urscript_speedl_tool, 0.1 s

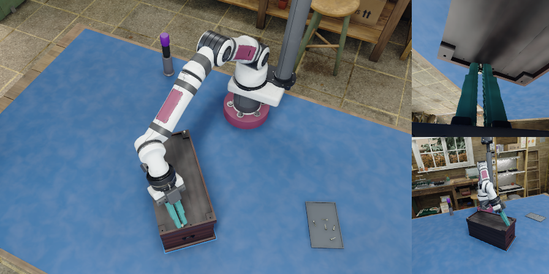R -69 902 351, 24 90 -36, 81 2 58, 6. Camera 1068, 0 82 57, 100 0 0

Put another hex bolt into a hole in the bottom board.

speedl(in_tool([0.001, 0.000, 0.003, 0.00, 0.00, 0.00]), a=5)
rq_move(255)
